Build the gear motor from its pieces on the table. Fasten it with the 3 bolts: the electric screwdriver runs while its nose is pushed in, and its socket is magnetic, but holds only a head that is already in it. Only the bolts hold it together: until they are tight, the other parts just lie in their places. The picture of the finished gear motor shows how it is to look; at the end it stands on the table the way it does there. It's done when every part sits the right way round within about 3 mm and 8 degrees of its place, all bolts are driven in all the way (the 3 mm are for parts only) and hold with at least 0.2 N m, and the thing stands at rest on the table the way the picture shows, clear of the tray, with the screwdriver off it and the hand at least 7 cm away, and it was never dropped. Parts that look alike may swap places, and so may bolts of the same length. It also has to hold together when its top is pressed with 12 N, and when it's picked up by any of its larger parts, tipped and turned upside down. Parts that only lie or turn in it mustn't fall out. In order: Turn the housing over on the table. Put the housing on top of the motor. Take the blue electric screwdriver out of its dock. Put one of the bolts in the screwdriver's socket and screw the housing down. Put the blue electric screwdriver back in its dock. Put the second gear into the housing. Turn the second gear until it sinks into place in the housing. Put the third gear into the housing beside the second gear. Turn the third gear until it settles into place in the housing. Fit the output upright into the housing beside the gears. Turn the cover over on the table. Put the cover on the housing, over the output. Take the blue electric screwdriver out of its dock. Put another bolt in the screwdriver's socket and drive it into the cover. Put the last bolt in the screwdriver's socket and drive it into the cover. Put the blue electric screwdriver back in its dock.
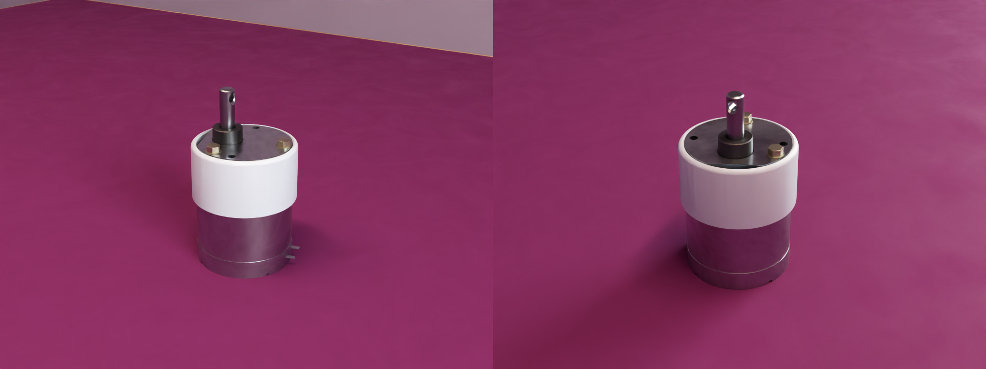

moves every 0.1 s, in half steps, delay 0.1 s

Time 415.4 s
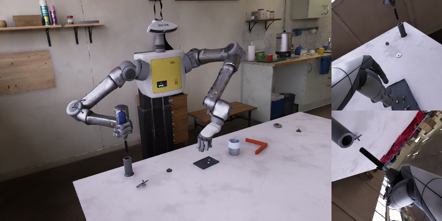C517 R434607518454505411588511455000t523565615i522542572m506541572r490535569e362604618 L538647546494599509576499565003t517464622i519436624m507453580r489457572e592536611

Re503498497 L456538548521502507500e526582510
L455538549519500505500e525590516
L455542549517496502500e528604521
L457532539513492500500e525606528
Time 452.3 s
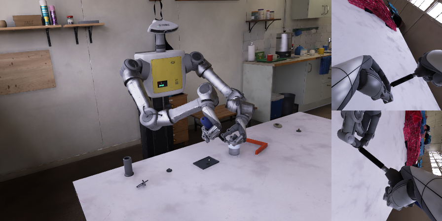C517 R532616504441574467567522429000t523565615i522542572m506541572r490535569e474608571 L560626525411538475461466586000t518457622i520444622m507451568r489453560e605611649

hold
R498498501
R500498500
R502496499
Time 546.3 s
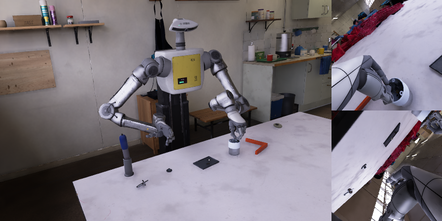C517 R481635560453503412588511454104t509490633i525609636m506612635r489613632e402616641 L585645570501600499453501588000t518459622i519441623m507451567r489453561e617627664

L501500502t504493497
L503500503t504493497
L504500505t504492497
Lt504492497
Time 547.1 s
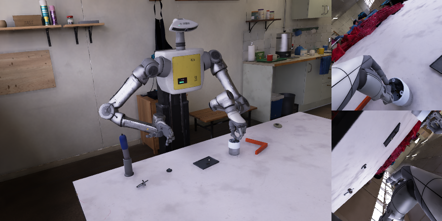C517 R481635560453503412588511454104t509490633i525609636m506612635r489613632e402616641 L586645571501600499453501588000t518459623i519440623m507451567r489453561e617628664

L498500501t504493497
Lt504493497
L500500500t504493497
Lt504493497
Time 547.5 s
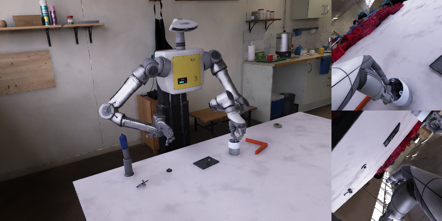C517 R481635560453503412588511454104t509490633i525609636m506612635r489613632e402616641 L585645570501600499453501588000t518459622i519440623m507451567r489453561e617628664

Lt504493497
Lt504493497
Lt504493497
Lt504493497
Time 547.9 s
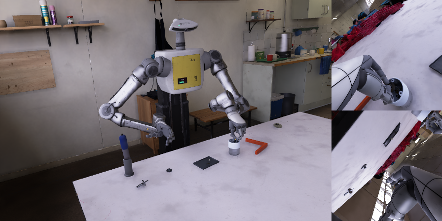C517 R481635560453503412588511454104t509490633i525609636m506612635r489613632e402616641 L585645570501600499453501588000t518459622i519441623m507451567r489453561e617628664

Lt504493497
Lt504493497
Lt504493498
L500500503t504493498
L501502504t504493498
L501504504t504493497
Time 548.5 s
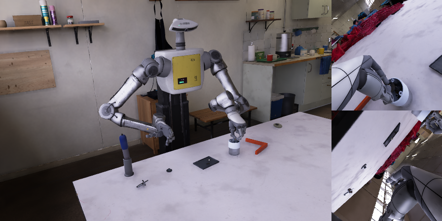C517 R481635560453503412588511454104t509490633i525609636m506612635r489613632e402616641 L585645570501600499453501588000t518459622i519441623m507451567r489453561e617628664

L500508503t504493497
L500508503t503493497
L500510503t503493498
L500510503t503493498
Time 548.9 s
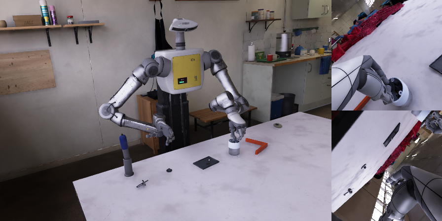C517 R481635560453503412588511454104t509490633i525609636m506612635r489613632e402616641 L585646570501600499453502588000t518459622i519440623m507451567r489453561e617628664

L497508503t503493498
L497506503500492500500t503493497
L498504501500480500500t503493497
L500502503500476500500t503493497e484500487
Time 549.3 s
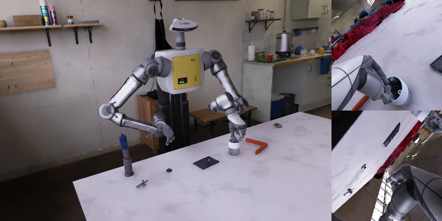C517 R481635560453503412588511454104t509490633i525609636m506612635r489613632e402616641 L586647570501600499450501587000t518458622i519440623m507451567r489453561e616628665

L500500503500478500500t503493497e496494485
L498498501500492500500t503493497
L498498501500508500500t503493497
L500498500500520500500t503493497
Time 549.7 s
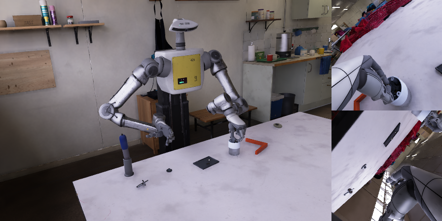C517 R481635560453503412588511454104t509490633i525609636m506612635r489613632e402616641 L586648570501600499441501581000t518459622i519440623m507451567r489453561e614628663

L500498500500526500500t503493497
L500500500498530501500t503493497
L500500500498530501500t503493497
L501500502500526500500t503493497e530488509
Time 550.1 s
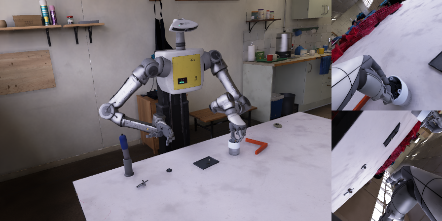C517 R481635560453503412588511454104t509490633i525609636m506612635r489613632e402616641 L586648570500600499457501591000t518459622i519441623m507451567r489453561e619627665

L498498501500520500500t503493497
L498498501500506500500t503493497
L498498501498492501500t503493497
L500500503498480501500t503493497
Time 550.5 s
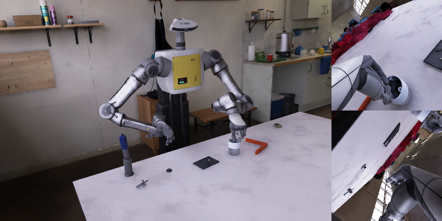C517 R481635560453503412588511454104t509490633i525609636m506612635r489613632e402616641 L586648570501600499467501594000t518459622i519441623m507451567r489453561e623625666

L500500503500474500500t503493497
L498500504500470500500t503493497
L498500504500470500500t503493498
L498500504500474500500t503493498
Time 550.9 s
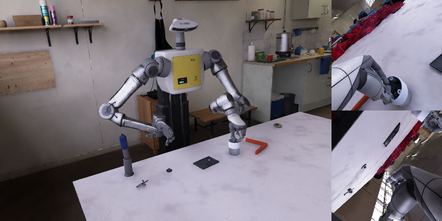C517 R481635560453503412588511454104t509490633i525609636m506612635r489613632e402616641 L586648570500600499450501587000t518459622i519440623m507451567r489453561e618627665

L497500503500480500500t503493497
L498500501500496500500t503493497e501496494
L500500500500512500500t503493497
L500500500500524500500t503493498
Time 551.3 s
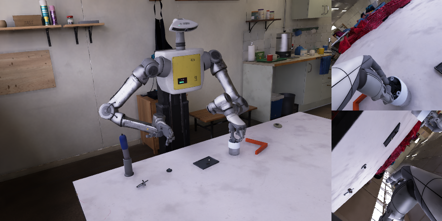C517 R481635560453503412588511454104t509490633i525609636m506612635r489613632e402616641 L586648570500600499443501582000t518459622i519440623m507451567r489453561e615628663

L500500500500526500500t503493497
L498502501500520500500t503493497
L500502503t503493497
L500504503t503493497
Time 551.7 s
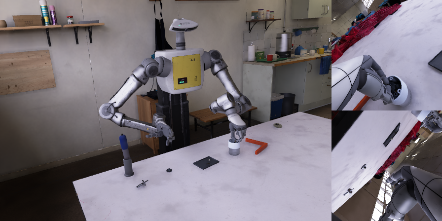C517 R481635560453503412588511454104t509490633i525609636m506612635r489613632e402616641 L586648570501600499457501590000t518459622i519440623m507451567r489453561e620627665

Lt503493497
Lt503493497
Lt503493497
Lt503493498
Lt503493498
Lt503493498
Lt503494498i501506497
